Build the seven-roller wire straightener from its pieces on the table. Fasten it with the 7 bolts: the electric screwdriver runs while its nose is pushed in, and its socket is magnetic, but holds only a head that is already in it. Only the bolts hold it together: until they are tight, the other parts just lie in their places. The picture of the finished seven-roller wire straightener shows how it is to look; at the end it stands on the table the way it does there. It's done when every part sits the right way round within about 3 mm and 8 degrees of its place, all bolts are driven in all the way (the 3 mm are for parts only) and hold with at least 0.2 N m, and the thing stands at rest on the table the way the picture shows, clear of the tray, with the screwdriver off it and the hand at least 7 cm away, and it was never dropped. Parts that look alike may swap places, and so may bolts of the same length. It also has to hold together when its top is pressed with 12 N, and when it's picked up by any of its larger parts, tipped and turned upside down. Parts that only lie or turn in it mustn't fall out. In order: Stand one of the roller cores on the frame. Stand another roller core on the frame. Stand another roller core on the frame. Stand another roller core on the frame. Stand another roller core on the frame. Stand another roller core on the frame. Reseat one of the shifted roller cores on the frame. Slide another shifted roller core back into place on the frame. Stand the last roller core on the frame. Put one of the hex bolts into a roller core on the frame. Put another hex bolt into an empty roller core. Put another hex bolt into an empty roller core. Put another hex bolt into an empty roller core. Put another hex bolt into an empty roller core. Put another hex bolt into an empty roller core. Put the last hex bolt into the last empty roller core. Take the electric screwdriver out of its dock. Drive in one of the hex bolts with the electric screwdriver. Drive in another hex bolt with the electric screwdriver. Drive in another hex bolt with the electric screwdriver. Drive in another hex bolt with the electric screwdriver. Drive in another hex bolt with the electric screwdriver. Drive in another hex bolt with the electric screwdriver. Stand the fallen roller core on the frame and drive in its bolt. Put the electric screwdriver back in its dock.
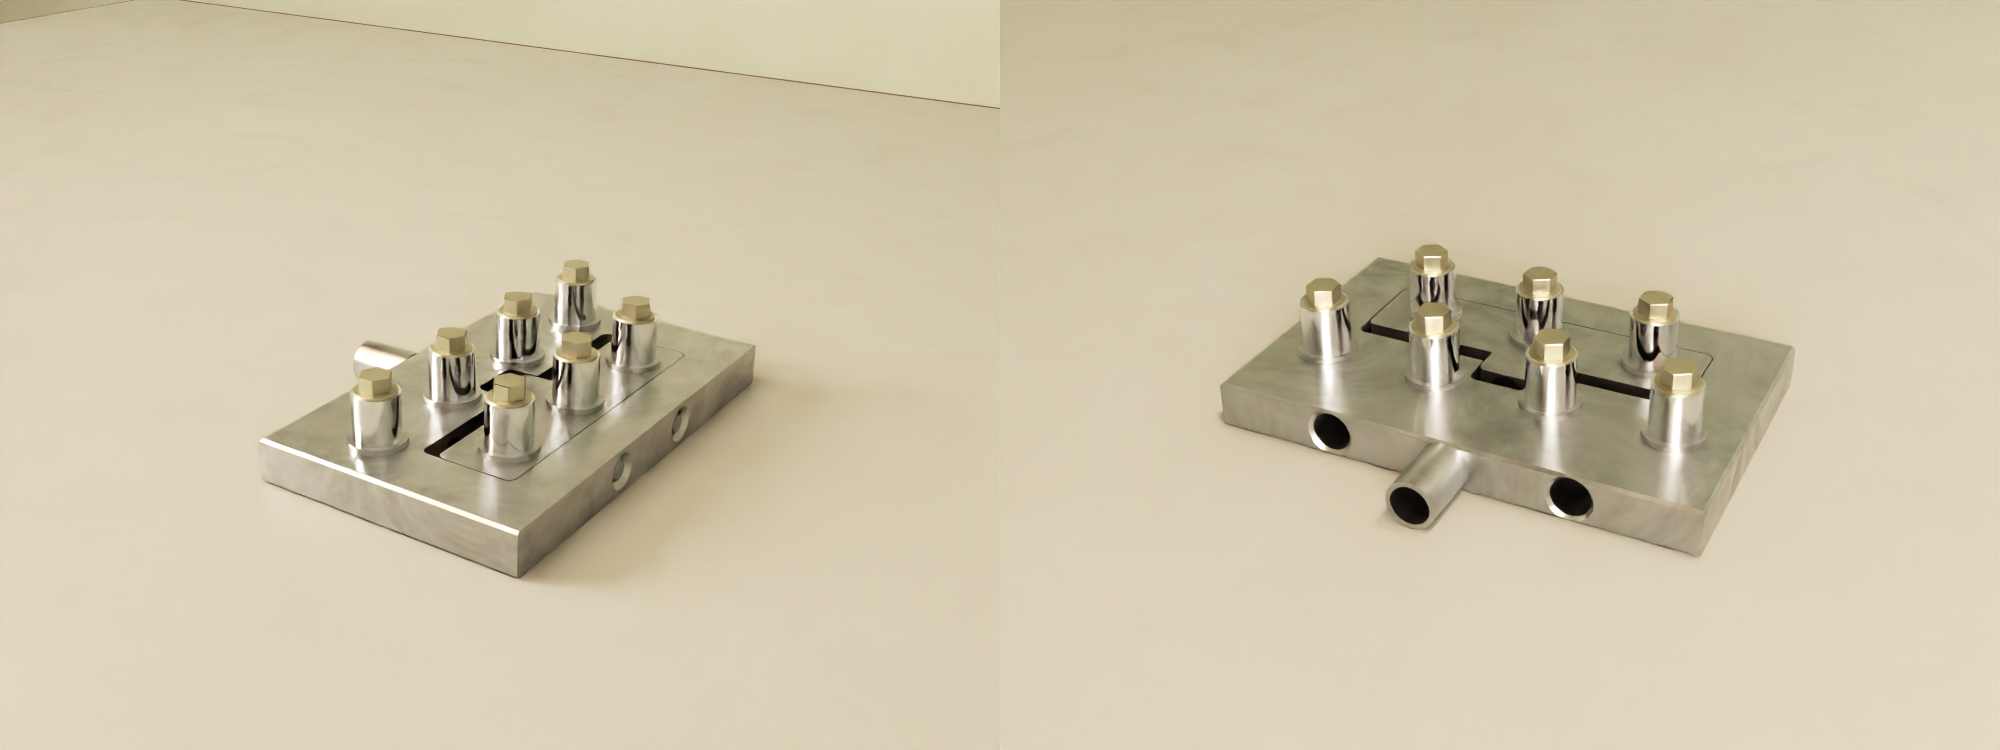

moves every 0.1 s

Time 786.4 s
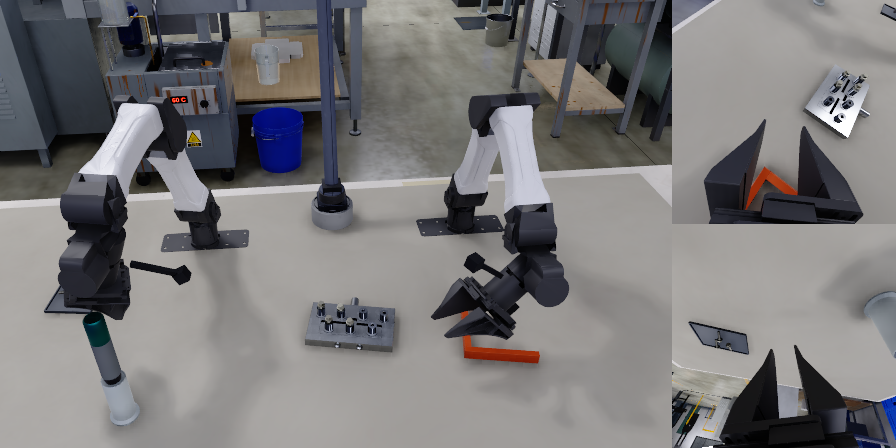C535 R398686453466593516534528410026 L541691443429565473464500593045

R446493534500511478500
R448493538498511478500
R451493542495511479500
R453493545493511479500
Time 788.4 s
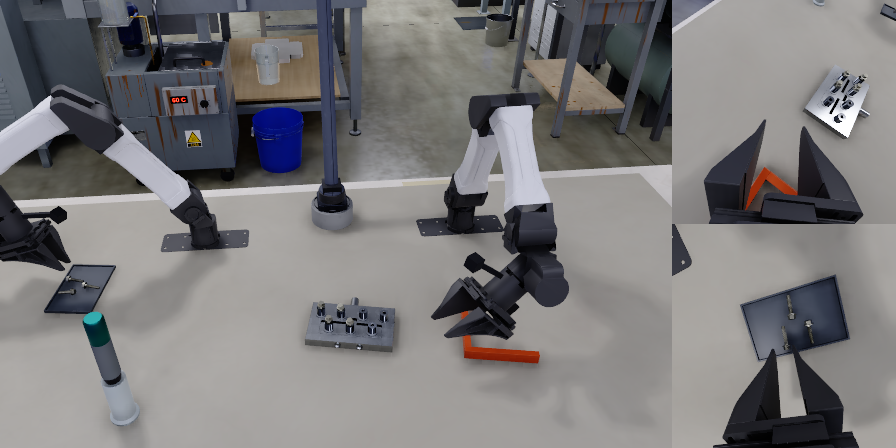C535 R358700500539592498493501400022 L541691443429565473464500593045

R499514498
hold
R499505498499500500500
hold
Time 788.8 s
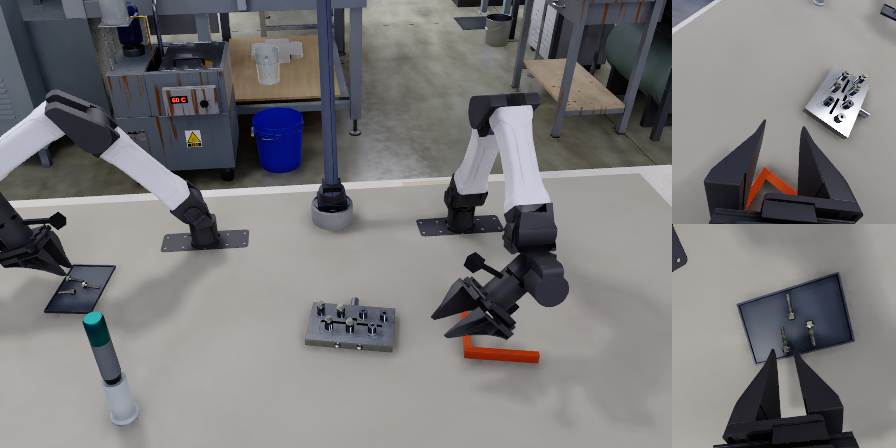C535 R358702500540592498493501400022 L541691443429565473464500593045

hold
hold
hold
hold
hold
hold
R500501499
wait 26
R500502498
R500504498
R499507497
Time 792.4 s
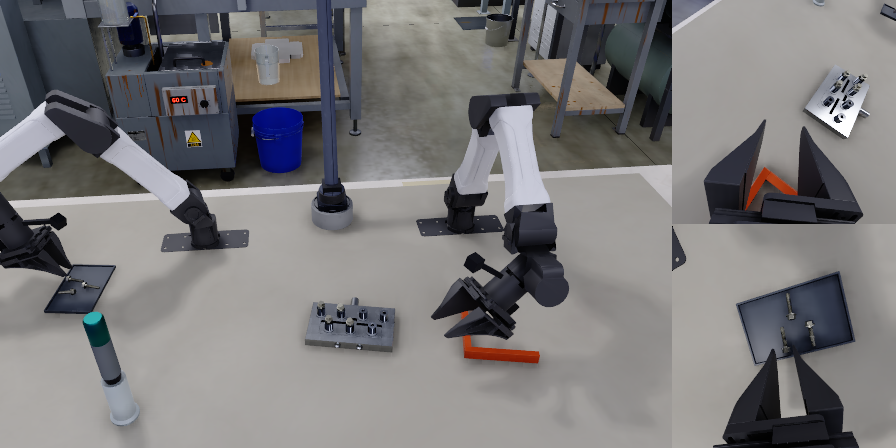C535 R358703500540592498493501400022 L541691443429565473464500593045

R499511497
R499514497
R499515498
R498514498
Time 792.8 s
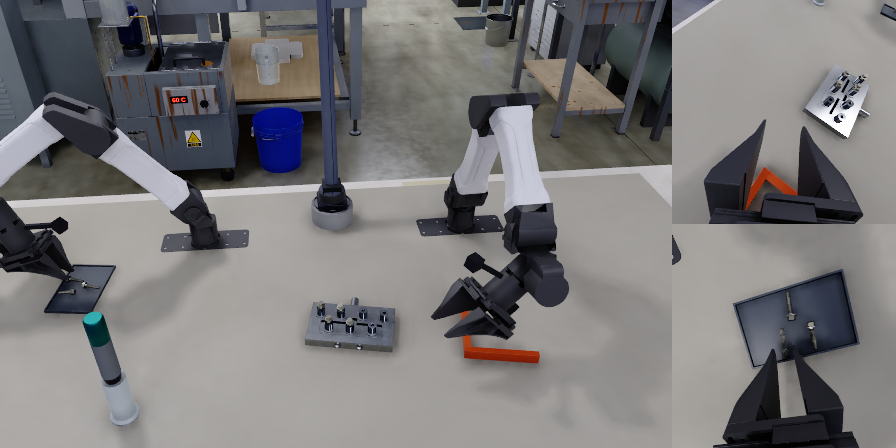C535 R358706500541591499493502400022 L541691443429565473464500593045

R498512498
R498509498
hold
hold
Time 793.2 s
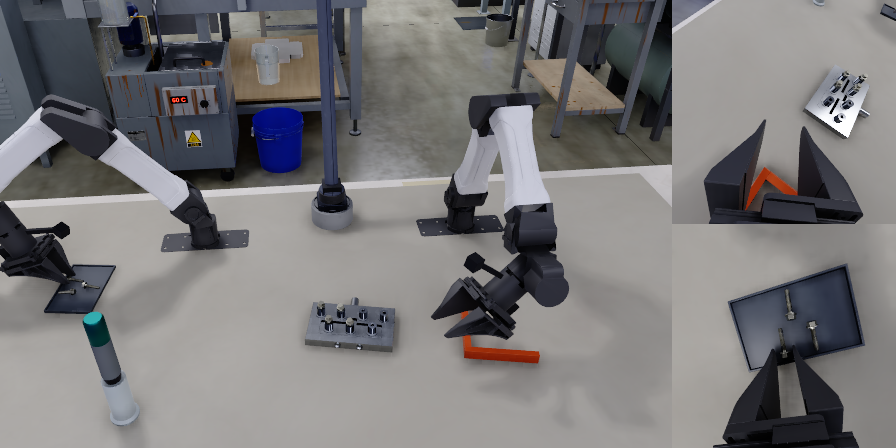C535 R358708500540592498493501400022 L541691443429565473464500593045

hold
hold
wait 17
R499502499499500500495
hold
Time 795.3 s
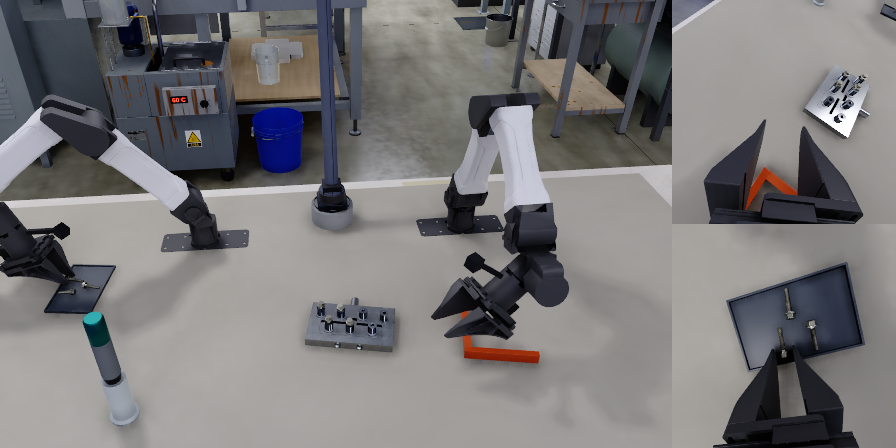C535 R358708500540592498493501400017 L541691443429565473464500593045

R500502499499500500495
hold
R500502499499500500496
hold
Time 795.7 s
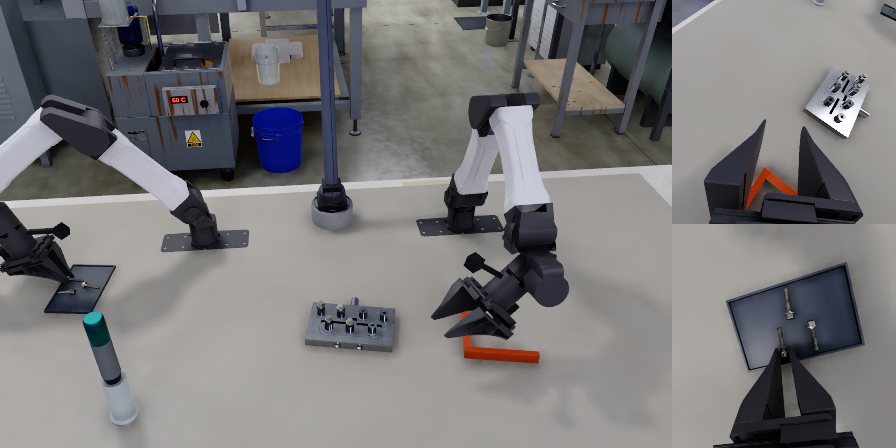C535 R358708500540592498493501400013 L541691443429565473464500593045

R499502499499500500496
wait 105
R499500499
R500497499
R500492499
R500486499
R503481496501498501500
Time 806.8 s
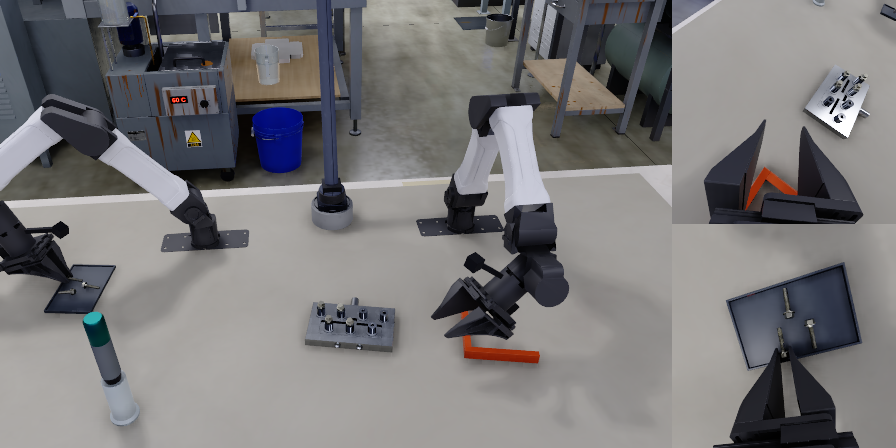C535 R357707499539592497493500400013 L541691443429565473464500593045

R507478492502496501500
R515479485506492503500
R522482477509488505500
R529485471512485508500
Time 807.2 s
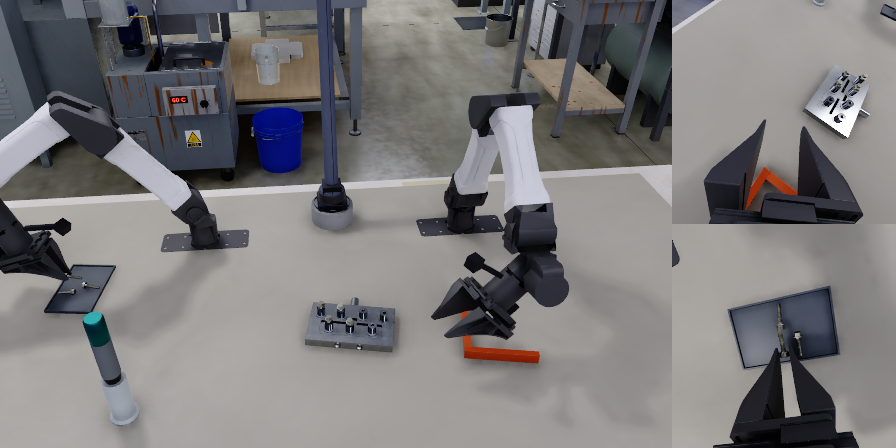C535 R361701493536593504503503400013 L541691443429565473464500593045

R533487468514483511500
R535489468514483513500
R537490469513483515500
R538491472512484517500
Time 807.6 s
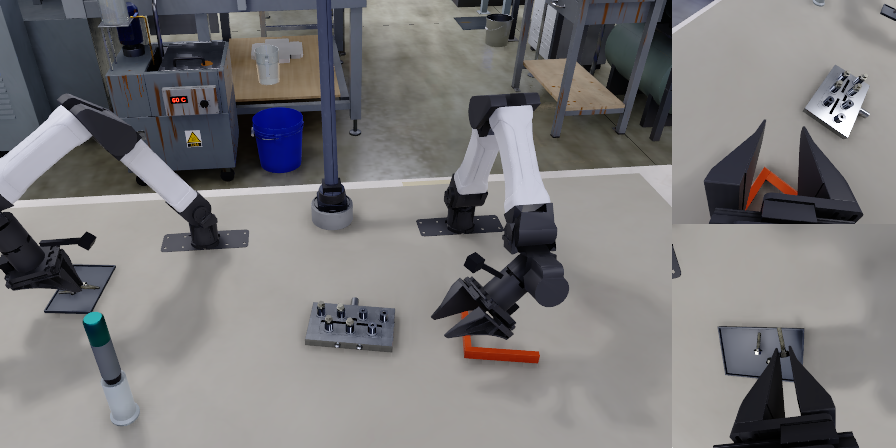C535 R372698481522595520523515404013 L541691443429565473464500593045

R539491474510484519500
R539492475508484520500
R539492477506484521500
R540492478503484522500
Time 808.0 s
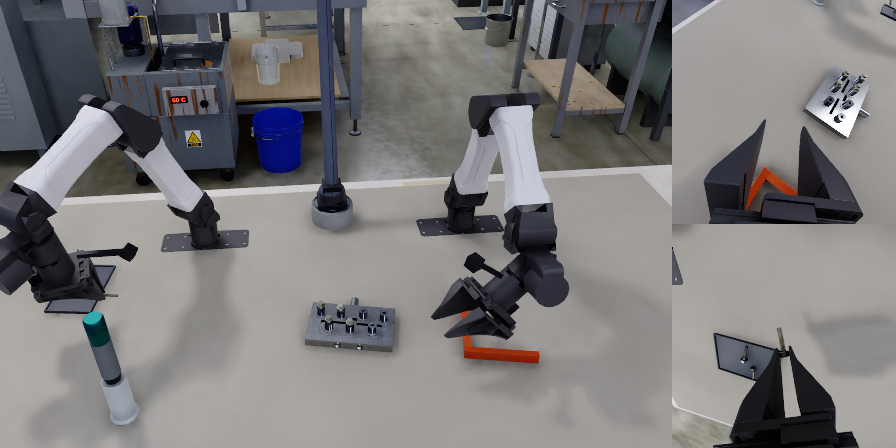C535 R385696474504596529537526411013 L541691443429565473464500593045

R541492480501484522500
R542491482498484523500
R542492484496485522500
R543492485494485522500
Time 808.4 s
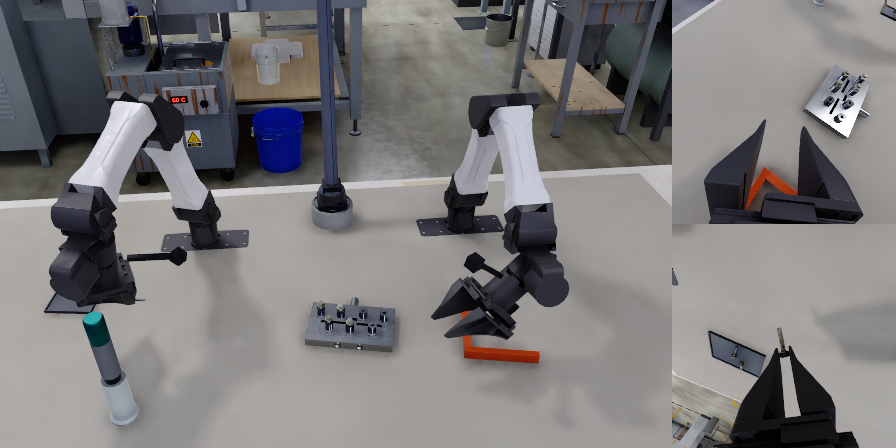C535 R402693467478594527550534420013 L541691443429565473464500593045

R544492484491485521500
R546493479489485521500
R547494473487485520500
R550496467485485519500
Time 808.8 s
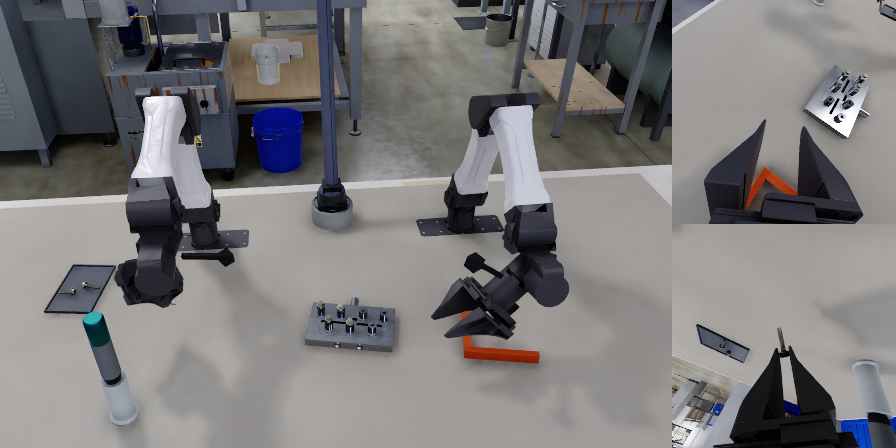C535 R418691462458590512559537428013 L541691443429565473464500593045

R553497463484485517500
R556498464483485516500
R559497467482485514500
R561497472481486513500
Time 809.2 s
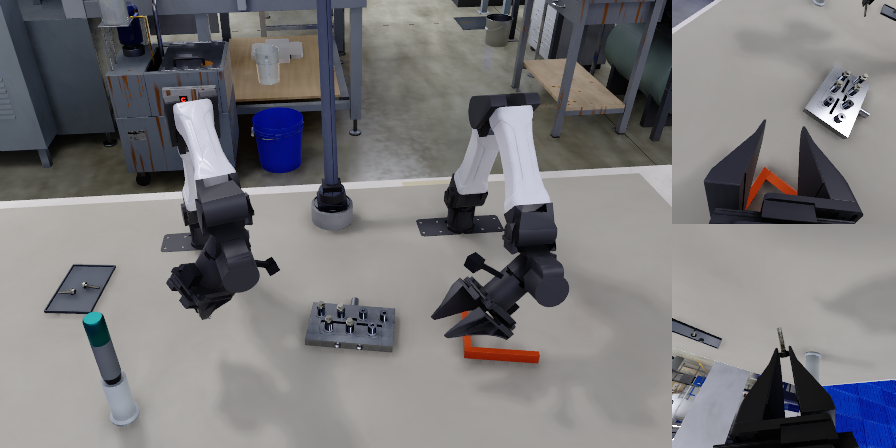C535 R437691452447584490567535435013 L541691443429565473464500593045

R563496476481486511500
R565497480480486509500
R567497484480486508500
R568497489480487506500
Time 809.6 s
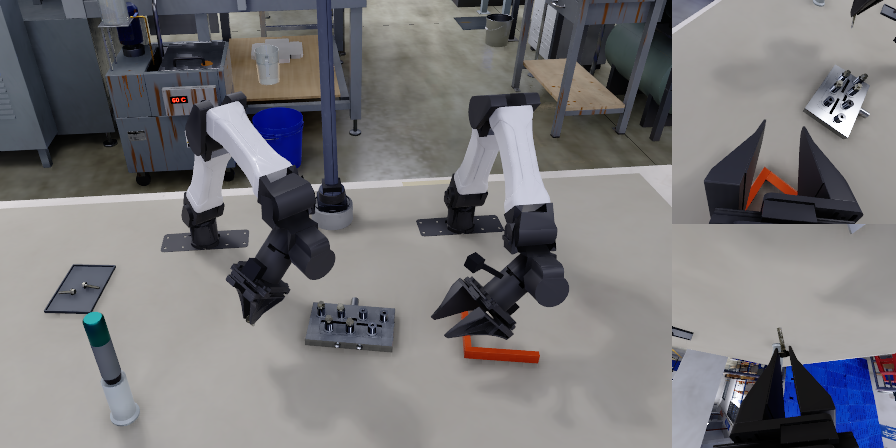C535 R458690447444576467576530442013 L541691443429565473464500593045

R569497492479487505500
R569497497479487503500
R569497501479487502500
R569497505480487501500
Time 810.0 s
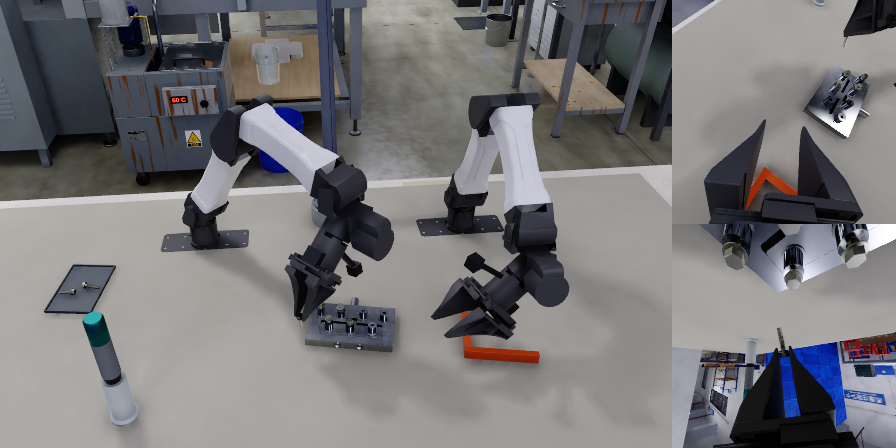C535 R480690448450568446584523451013 L541691443429565473464500593045

R568497508480488499500
R567497512480488498500
R563497514481489497500
R554501513483491497500
